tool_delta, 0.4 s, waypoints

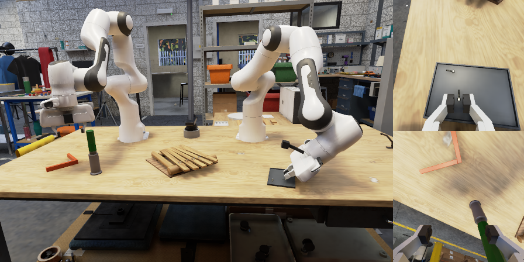R -537 257 1000, 0 100 -1, 88 0 47, 80. L 323 405 841, -71 68 18, 24 0 97, 12. Camera 436, -1 26 96, 100 4 0

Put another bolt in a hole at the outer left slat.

R500500500500500500500 L492500508501500499500
